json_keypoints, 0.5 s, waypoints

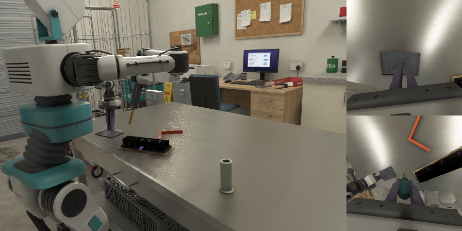R 448 -20 211, 0 41 -91, -54 -77 -34, 30. L 474 220 36, -11 -2 -99, 17 -99 0, 12. Base. Camera -490 -983 472, 77 59 -25, 59 -80 -6
{"right": {"points": [448.4, -69.1, 320.9, 461.6, -0.8, 219.9, 434.4, -39.3, 202.8]}, "left": {"points": [486.7, 221.9, 154.9, 476.6, 204.1, 35.6, 471.2, 235.4, 35.6]}, "base": [0.0, 0.0, 0.000]}

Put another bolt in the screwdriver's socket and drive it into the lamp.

{"right": {"points": [448.4, -69.4, 321.2, 453.3, -12.5, 215.2, 442.5, -27.8, 208.4]}, "left": {"points": [490.2, 225.3, 151.8, 478.8, 207.1, 32.7, 472.4, 238.2, 32.8]}}
